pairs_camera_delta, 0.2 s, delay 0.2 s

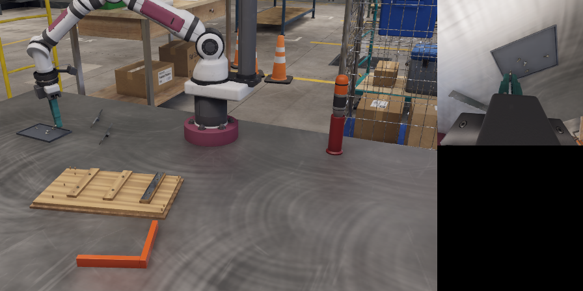R -508 -73 1427, 3 85 52, -59 -41 70, 5. Camera 1318, -1 -91 -41

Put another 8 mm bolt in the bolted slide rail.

position x=+47 y=-15 z=-71 rotation rx=-2.1 ry=+9.8 rz=-5.1 grip=-1
